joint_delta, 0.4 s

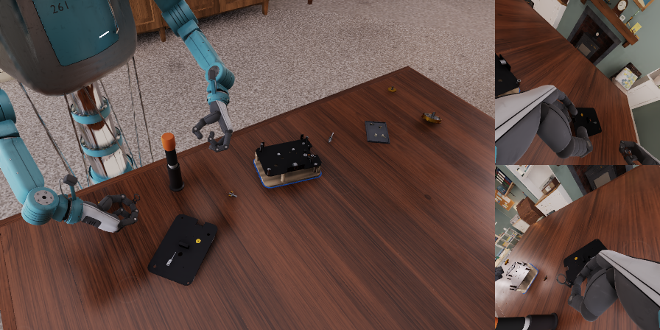R joints 16 12 8 55 73 -62 8, 464 -198 890, -4 95 -31, 86 -12 -49, 0, tips 18 39 106, 19 51 108, 6 45 63. L joints 26 16 -35 68 77 -36 42, 511 27 965, -6 -96 -28, -89 -8 46, 16, tips 17 -25 107, 17 -69 108, 6 -43 74. Torso joints 484. Base. Camera 1089 -525 1698, -42 55 -72, 79 61 0

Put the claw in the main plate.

R490427480526501546648500t501507496i501495497m500500500 L520485505436593479415501t500501499i500500500m500500500 B500500500
